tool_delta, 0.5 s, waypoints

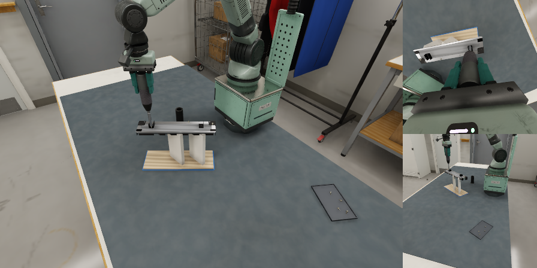R -194 364 671, 0 100 0, -100 0 0, 37. Camera 1482, 0 65 76, 100 0 0

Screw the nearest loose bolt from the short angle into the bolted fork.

R499501507501500500464
